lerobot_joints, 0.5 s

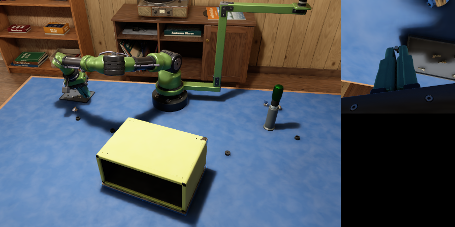R joints 29 70 -78 96 21 95 26, 52 -391 49, -28 22 -94, 12 -96 -26, 6. Camera 1140 166 814, -78 -11 -61, -13 99 -1
{"j1.pos": 28.7, "j2.pos": 69.6, "j3.pos": -77.6, "j4.pos": 96.3, "j5.pos": 21.3, "j6.pos": 95.3, "j7.pos": 26.4, "grip.pos": 7}

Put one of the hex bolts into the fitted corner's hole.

{"j1.pos": 15.0, "j2.pos": 62.0, "j3.pos": -70.5, "j4.pos": 99.5, "j5.pos": 7.6, "j6.pos": 104.7, "j7.pos": 21.9, "grip.pos": 8}
